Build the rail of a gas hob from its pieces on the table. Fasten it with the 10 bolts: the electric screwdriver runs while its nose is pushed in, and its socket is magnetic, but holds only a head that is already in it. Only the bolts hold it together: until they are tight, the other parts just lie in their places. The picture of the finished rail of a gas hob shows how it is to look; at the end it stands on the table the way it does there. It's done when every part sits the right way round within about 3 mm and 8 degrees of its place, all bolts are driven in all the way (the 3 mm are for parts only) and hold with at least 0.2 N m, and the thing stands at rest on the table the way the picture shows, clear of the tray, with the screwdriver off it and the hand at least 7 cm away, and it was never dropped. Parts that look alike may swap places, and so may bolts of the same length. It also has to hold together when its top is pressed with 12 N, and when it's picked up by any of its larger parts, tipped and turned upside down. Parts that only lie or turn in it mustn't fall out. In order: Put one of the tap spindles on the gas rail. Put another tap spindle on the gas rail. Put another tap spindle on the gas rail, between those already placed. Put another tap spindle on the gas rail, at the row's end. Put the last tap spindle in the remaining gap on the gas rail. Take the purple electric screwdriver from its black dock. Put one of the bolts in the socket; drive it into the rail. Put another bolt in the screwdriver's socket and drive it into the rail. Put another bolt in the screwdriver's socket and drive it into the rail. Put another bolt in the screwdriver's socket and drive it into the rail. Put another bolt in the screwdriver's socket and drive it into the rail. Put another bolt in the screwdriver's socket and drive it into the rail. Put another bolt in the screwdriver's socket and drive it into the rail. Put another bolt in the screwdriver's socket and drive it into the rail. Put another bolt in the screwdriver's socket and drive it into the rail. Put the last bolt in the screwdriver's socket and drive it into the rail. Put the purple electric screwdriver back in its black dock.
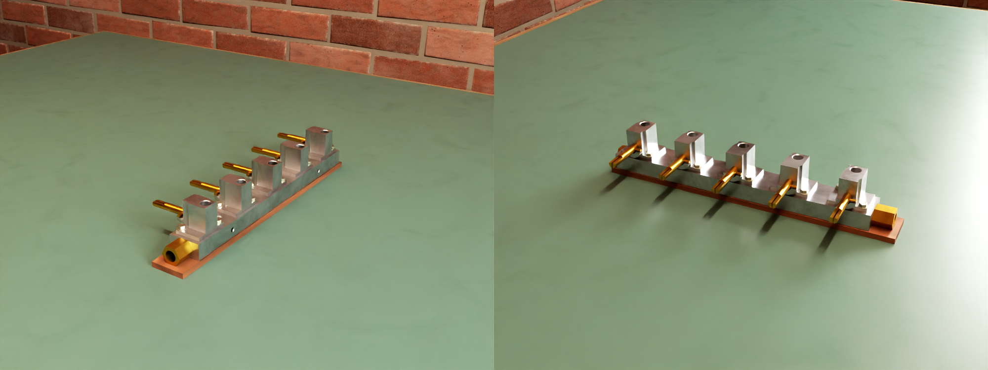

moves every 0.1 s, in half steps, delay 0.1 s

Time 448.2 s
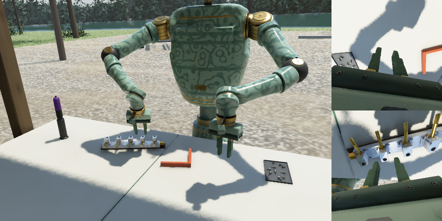C521 R459631533501596526400500504034e425541570 L546622455500600501419499559025e612550480

R435448538473500501500
R441460538477500501500
R452472533481500500500
R465482522487500500500
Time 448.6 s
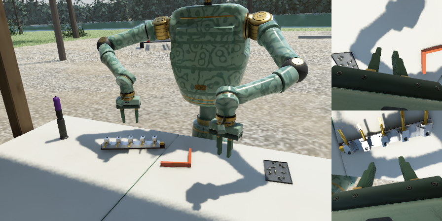C521 R446620540500600507400500504054e416531593 L545622456500600501419499559025e612550480

R477488514492500501500
R488494508
R495498504
hold
